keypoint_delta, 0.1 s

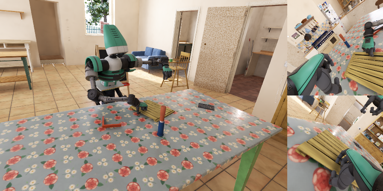R 25 656 1212, 15 98 16, 66 -22 71, 15, tips 17 26 106, 17 67 108, 7 45 63, -10 43 56, -22 42 51. L 219 416 1391, 4 96 -26, -13 26 96, 24, tips 16 -20 107, 16 -75 108, 6 -43 74, -10 -40 66, -21 -39 59. Base. Camera 1424, 2 38 92, 100 -6 0

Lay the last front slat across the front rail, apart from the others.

R500500500510496510491502489t500504498i501493497m500500501r500500500l501499501 L500500500501499495500501504t500500500i500500500m500499499r500500500l500500500
